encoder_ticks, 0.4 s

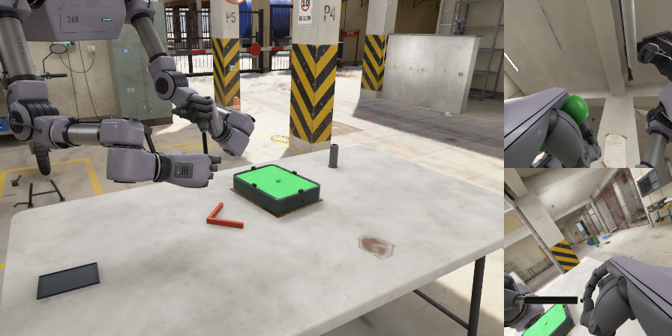R joints 14 9 82 78 -67 -1, 536 -111 316, -18 91 -38, 98 21 4, 0, tips 15 40 108, 21 50 109, 5 44 66, -12 42 58, -28 39 53. L joints 25 -7 51 124 -110 -44, 401 -36 441, -69 -68 24, -53 25 -81, 0, tips 15 -22 123, 19 -28 114, 5 -43 76, -11 -39 74, -26 -36 72. Torso joints 685. Base. Camera 1014 -829 641, -41 83 -37, 90 44 -1
2212,2156,2981,2936,1285,2034,0,15,40,108,21,50,109,5,44,66,-12,42,58,-28,39,53,2330,1965,2631,3464,802,1544,0,15,-22,123,19,-28,114,5,-43,76,-11,-39,74,-26,-36,72,685,0,0,2048

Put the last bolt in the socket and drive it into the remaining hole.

2180,2136,3056,2846,1307,2082,0,17,42,107,21,46,107,5,44,66,-12,42,58,-27,39,53,2330,1965,2633,3462,802,1544,0,20,-40,120,18,-13,101,5,-42,73,-11,-41,66,-27,-37,59,685,0,0,2048
